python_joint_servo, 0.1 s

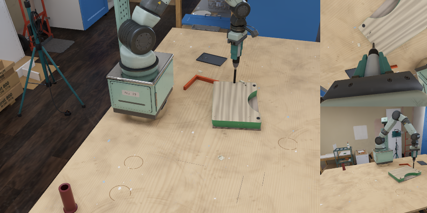R joints -50 36 -13 109 14 36 -134, 352 269 954, 1 1 -100, -31 -95 -1, 32. Camera 557 -1236 1749, -30 76 -58, 94 34 -5
arm.servo_j([-0.880, 0.620, -0.231, 1.910, 0.236, 0.628, -2.332])
arm.gripper.move(0.032)

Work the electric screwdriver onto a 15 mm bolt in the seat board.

arm.servo_j([-0.884, 0.624, -0.235, 1.905, 0.233, 0.635, -2.326])
arm.gripper.move(0.000)
